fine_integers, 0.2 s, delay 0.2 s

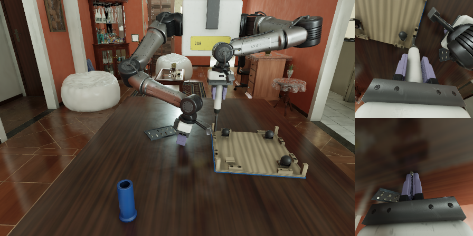R 483 -150 16, -4 -22 -97, 98 -19 0, 2. L 435 1 207, 0 -1 -100, 0 -100 1, 30. Base. Camera 1295 -159 466, -92 -1 -39, -1 100 1
48308,-14964,1596,23046,19002,-2600,180,43535,110,20666,31365,4,-15,2961,0,0,0

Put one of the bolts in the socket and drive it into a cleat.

48273,-14962,2194,23043,19001,-2586,36,43573,130,20750,31361,-4,-18,110,0,-8,0
